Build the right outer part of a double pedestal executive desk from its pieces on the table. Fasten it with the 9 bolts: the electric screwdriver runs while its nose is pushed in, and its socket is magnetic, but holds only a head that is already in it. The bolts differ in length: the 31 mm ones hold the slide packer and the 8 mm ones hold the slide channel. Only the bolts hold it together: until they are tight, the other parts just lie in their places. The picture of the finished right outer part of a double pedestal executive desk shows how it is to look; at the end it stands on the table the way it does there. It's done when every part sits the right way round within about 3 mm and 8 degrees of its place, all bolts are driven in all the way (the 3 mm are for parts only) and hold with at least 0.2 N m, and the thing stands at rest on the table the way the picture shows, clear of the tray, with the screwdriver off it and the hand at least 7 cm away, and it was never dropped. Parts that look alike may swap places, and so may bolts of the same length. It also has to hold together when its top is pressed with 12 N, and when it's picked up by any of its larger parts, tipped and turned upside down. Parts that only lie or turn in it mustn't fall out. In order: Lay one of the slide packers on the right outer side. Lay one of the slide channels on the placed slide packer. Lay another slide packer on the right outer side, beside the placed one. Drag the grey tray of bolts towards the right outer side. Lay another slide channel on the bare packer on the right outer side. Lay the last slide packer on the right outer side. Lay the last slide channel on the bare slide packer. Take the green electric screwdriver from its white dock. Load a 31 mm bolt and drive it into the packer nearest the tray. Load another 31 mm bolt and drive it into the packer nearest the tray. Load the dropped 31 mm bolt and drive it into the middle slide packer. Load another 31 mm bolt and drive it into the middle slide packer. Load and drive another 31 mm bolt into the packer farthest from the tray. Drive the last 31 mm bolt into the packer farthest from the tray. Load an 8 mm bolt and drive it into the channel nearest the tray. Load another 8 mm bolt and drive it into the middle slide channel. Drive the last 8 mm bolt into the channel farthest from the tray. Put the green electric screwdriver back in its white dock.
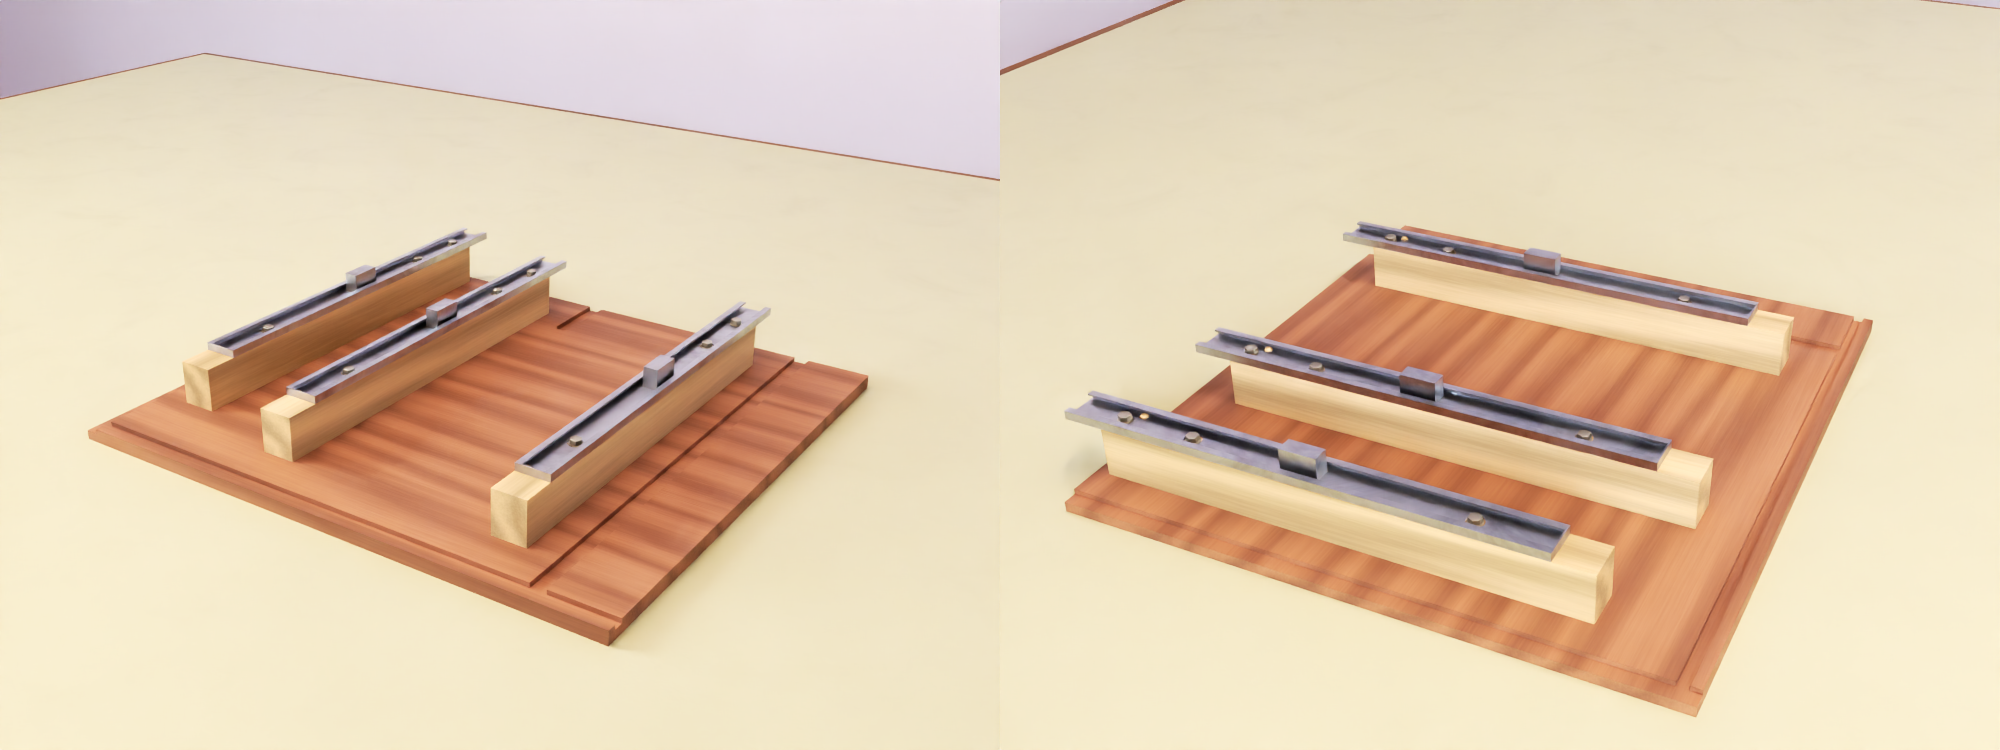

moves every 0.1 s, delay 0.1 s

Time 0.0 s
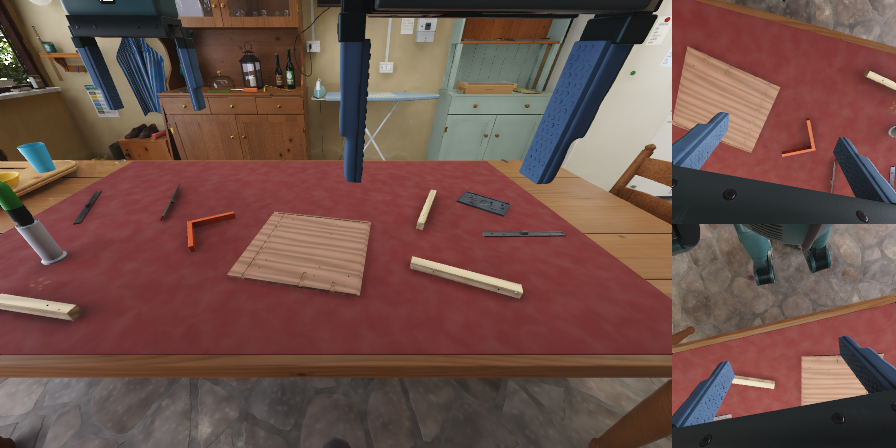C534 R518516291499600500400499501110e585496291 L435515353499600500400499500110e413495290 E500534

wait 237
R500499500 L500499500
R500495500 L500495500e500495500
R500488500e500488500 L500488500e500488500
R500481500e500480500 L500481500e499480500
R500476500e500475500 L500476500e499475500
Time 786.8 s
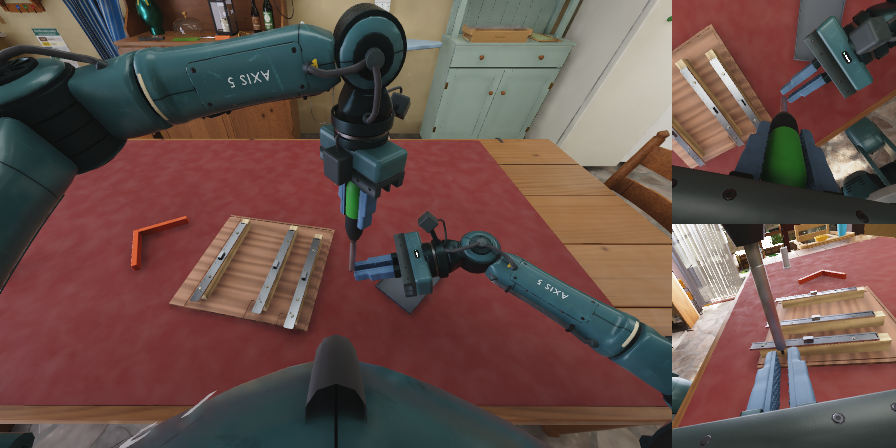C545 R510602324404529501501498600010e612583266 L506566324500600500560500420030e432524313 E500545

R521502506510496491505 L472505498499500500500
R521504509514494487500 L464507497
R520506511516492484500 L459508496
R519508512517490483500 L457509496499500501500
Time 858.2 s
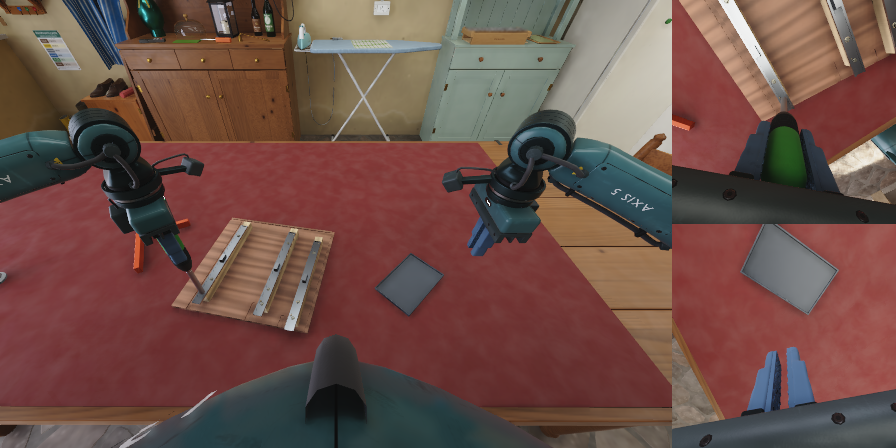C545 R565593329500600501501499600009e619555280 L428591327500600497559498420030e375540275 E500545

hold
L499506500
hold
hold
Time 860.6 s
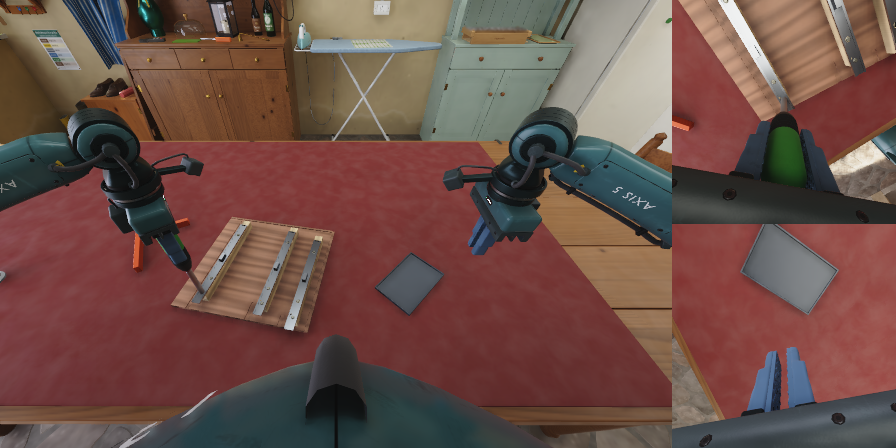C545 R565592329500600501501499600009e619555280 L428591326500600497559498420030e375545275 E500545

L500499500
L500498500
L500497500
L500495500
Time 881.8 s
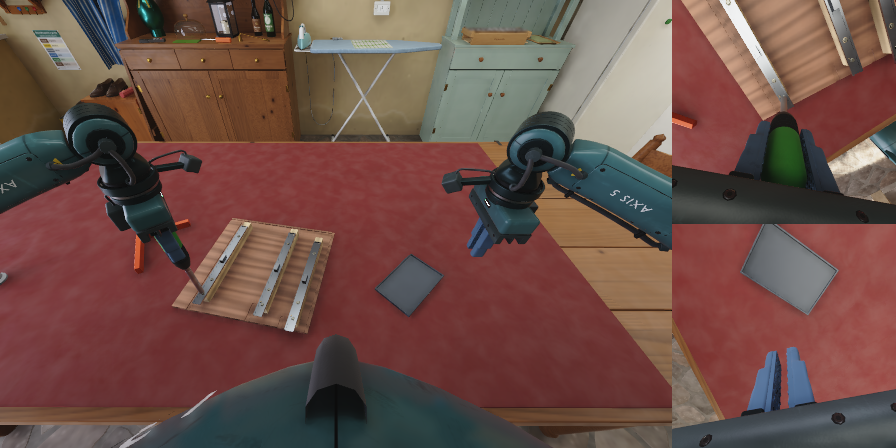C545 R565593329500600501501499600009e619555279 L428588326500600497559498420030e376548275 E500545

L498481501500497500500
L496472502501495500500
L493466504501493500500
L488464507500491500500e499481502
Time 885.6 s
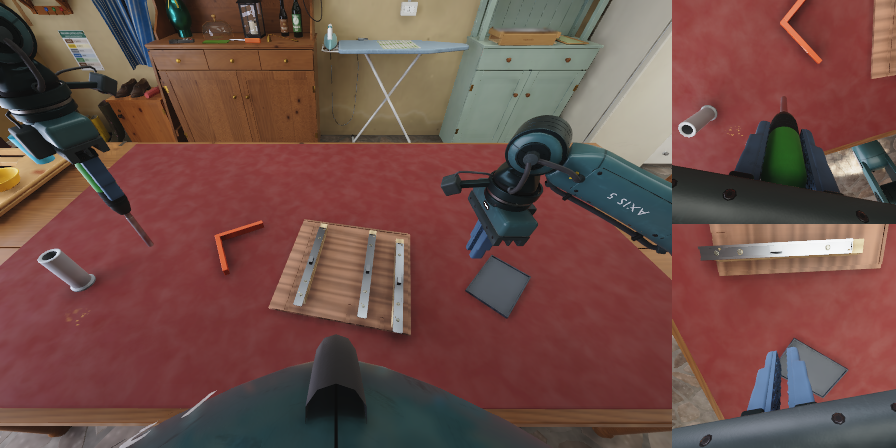C545 R565594329500600501501499600009e619556279 L406565338501600500583499445030e375537275 E500545

B500538500
B500538500
B500537500
B500536500
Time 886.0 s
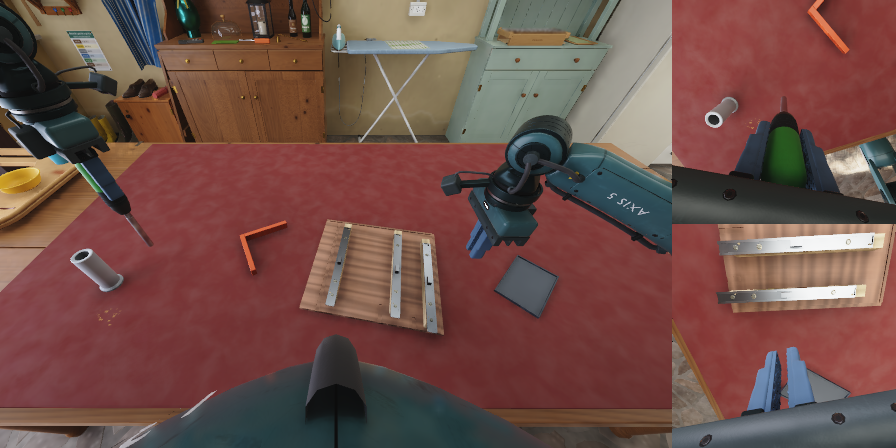C545 R565594329500600501501499600009e619556279 L406565338501600500583499445030e375537275 E500545

B500535500
B500534500
B500532500
B500530500
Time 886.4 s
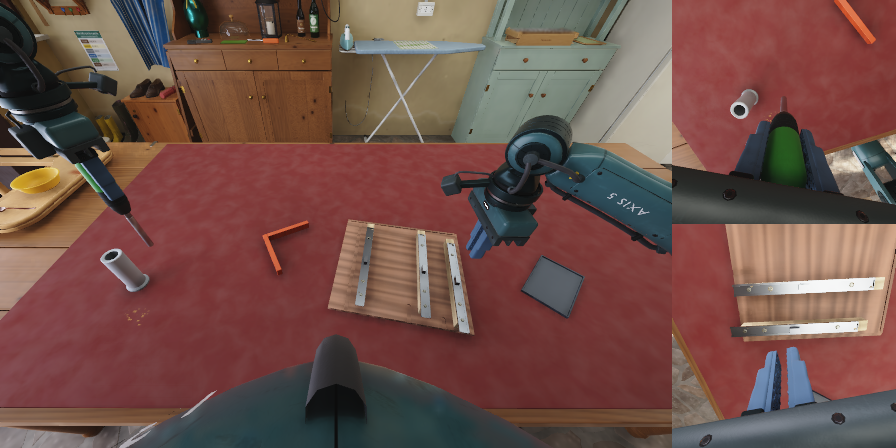C545 R565594329500600501501499600009e619556279 L406565338501600500583499445030e375537275 E500545

B500529500
B500527500
B500524500
B500521500
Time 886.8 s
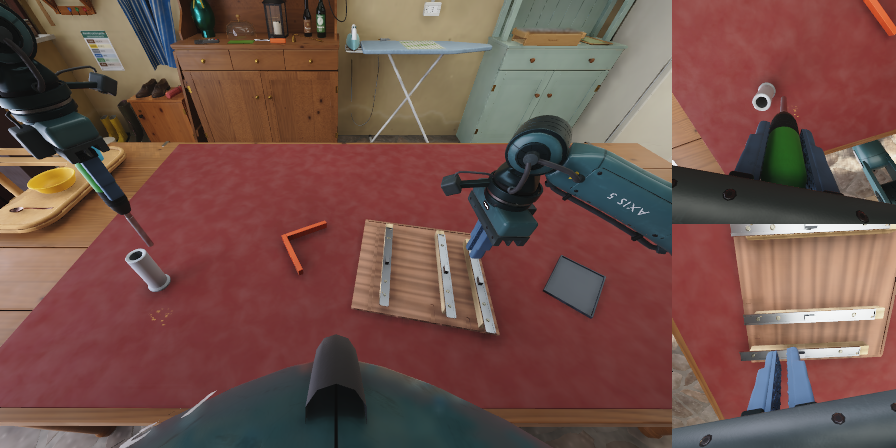C545 R565594329500600501501499600009e619556279 L406565338501600500583499445030e375537275 E500545

B500519500
B500517500
B500514500
B500511500
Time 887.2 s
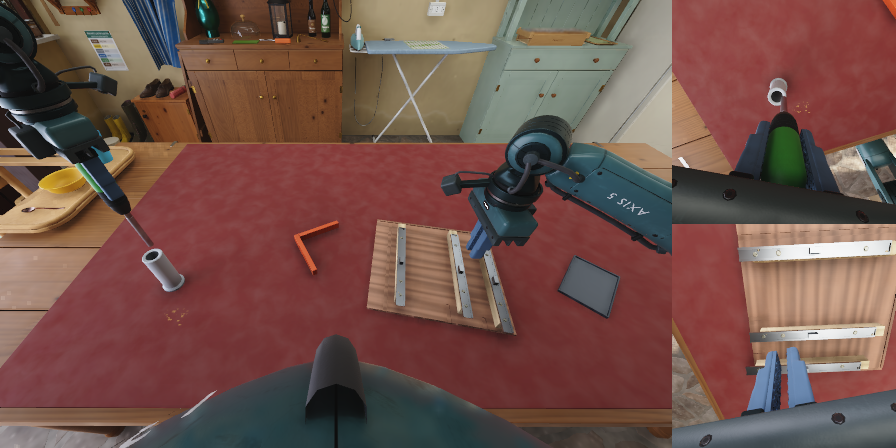C545 R565594329500600501501499600009e619556279 L406565338501600500583499445030e375537275 E500545

B500508500
B500505500
hold
hold
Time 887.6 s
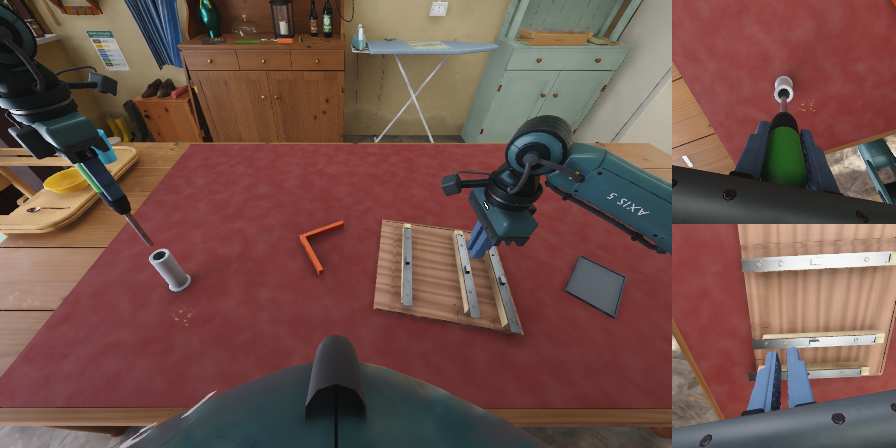C545 R565594329500600501501499600009e619556279 L406565338501600500583499445030e375537275 E500545

hold
hold
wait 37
L500500499
L500502499
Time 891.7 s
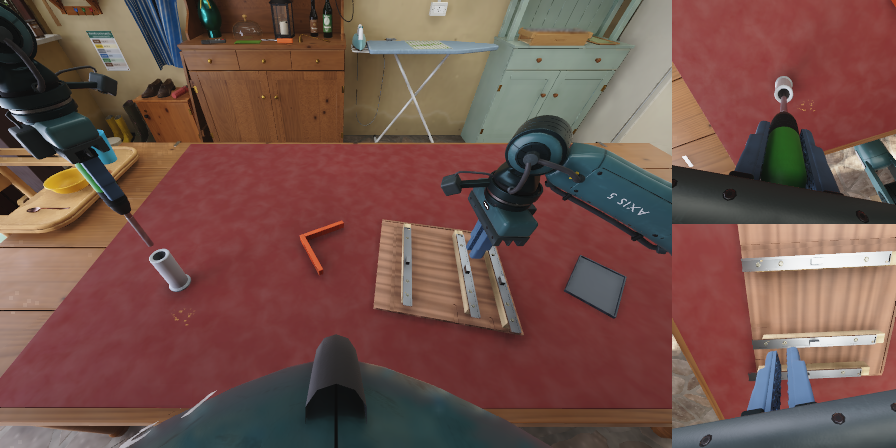C545 R565594329500600501501499600009e619556279 L406565338501600500583499445030e375537275 E500545

L500505499
L500506499
L500505499
L500504500
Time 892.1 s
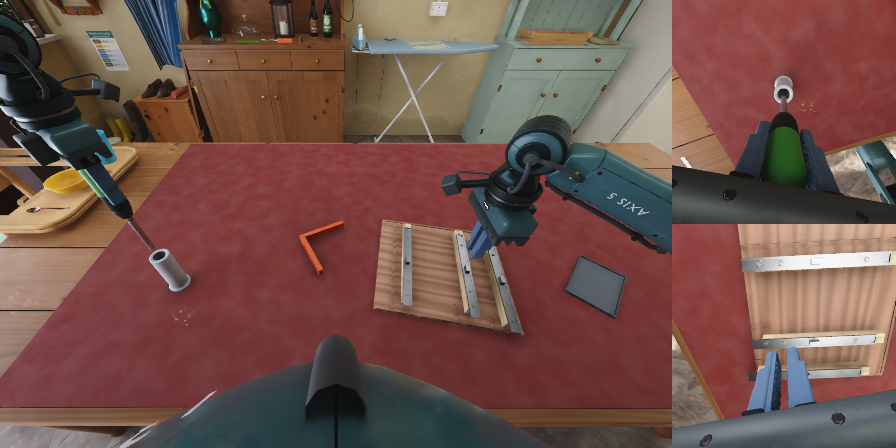C545 R565594329500600501501499600009e619556279 L406568338501600499583499445030e374538274 E500545

L500502500
hold
hold
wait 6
L501501500
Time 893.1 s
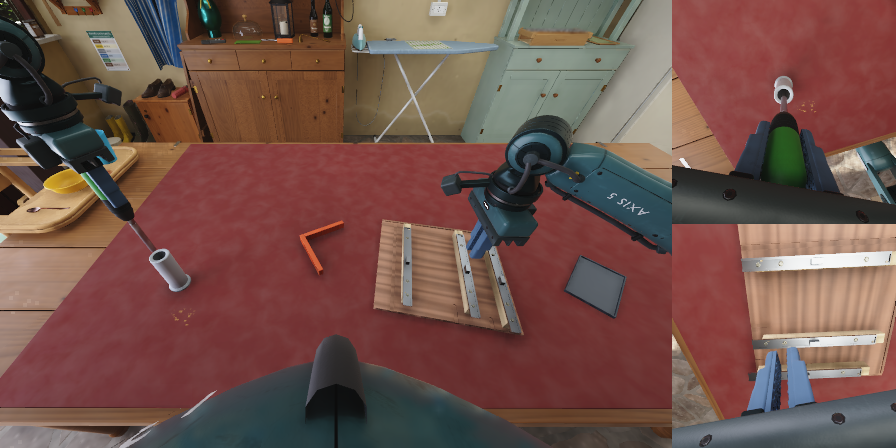C545 R565594329500600501501499600009e619556279 L406568338501600500583499445030e374538274 E500545

L501504500
L500509500
L499514500
L500519500
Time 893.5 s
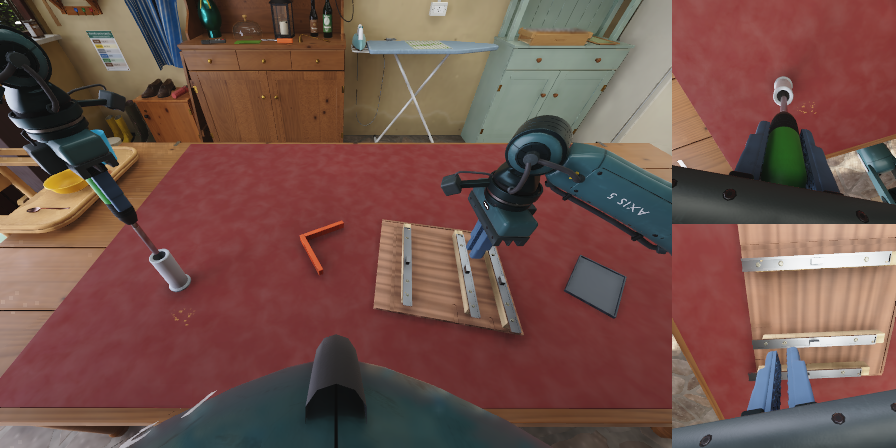C545 R565594329500600501501499600009e619556279 L406572338501600499583499444030e374539273 E500545

L500523500
L500525500
L500527500
L500527500
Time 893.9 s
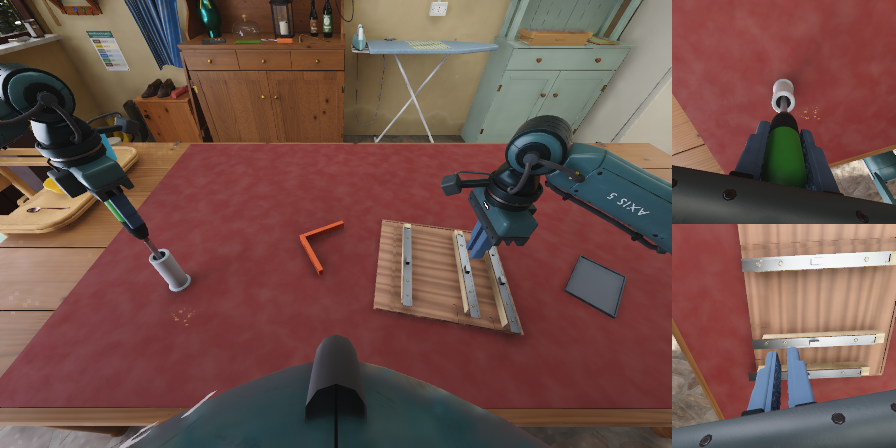C545 R565594329500600501501499600009e619556279 L406584338501600499583499444030e373542271 E500545

L500526500
L500522499
L500518500
L500512500
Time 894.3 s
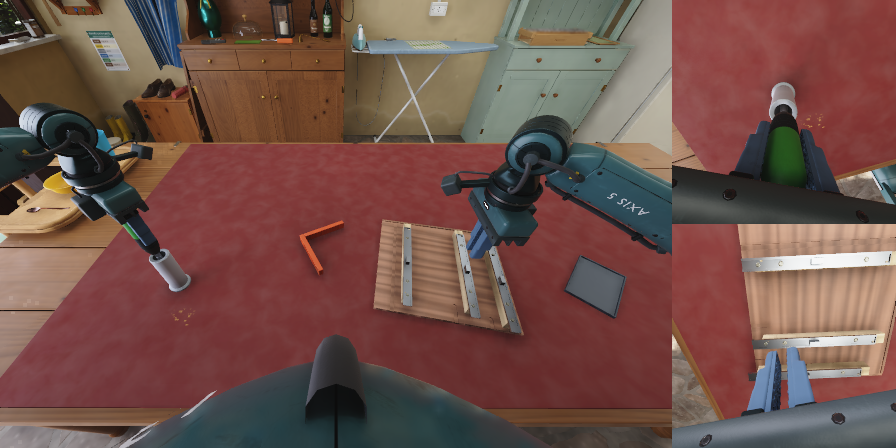C545 R565594329500600501501499600009e619556279 L406594338501600499583499444030e373545270 E500545

L500507500
L500503500
hold
hold
